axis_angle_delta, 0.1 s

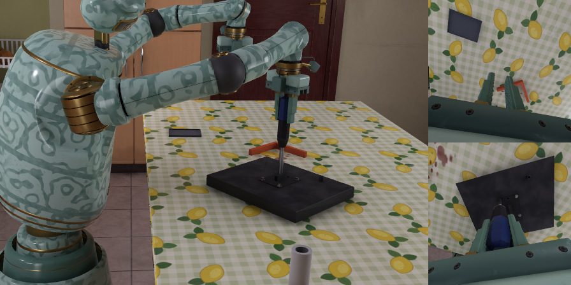R 635 -55 201, 0 1 -100, 57 -82 0, 31. L 570 380 231, 0 0 -100, 100 4 0, 20. Base. Camera 211 -1537 617, 15 94 -31, 99 -14 4

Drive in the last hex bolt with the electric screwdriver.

right position: 0.0 0.0 -0.2; rotation: -0.58 0.33 -0.74 0.5; gripper: 2.1
left position: 0.0 0.0 0.0; rotation: 0.03 -0.87 -0.49 0.1
